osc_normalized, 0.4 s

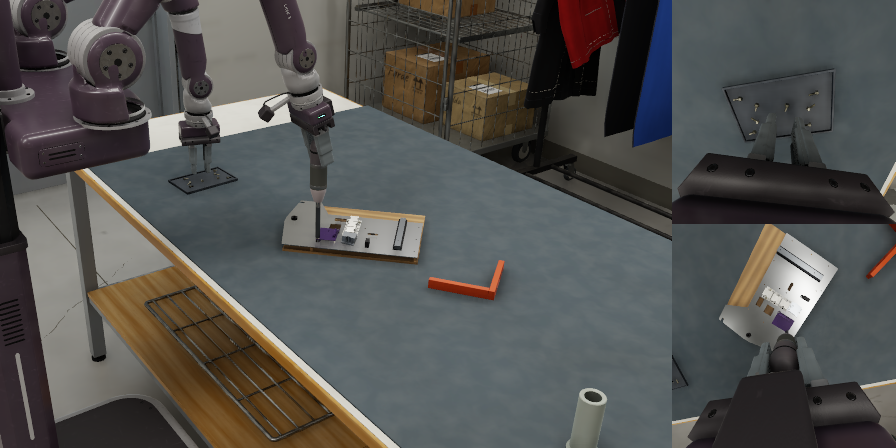R 483 -216 215, 26 -3 -97, -7 -100 1, 36. L 440 244 36, 1 5 -100, -96 29 1, 24. Base. Camera -430 -1482 845, 54 71 -45, 80 -59 2

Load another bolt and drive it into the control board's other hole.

[-0.006, 0.003, 0.164, 0.000, 0.000, 0.000, 0.43, 0.000, 0.000, 0.000, 0.000, 0.000, 0.000, 0.50, 0.000, 0.000, 0.000]
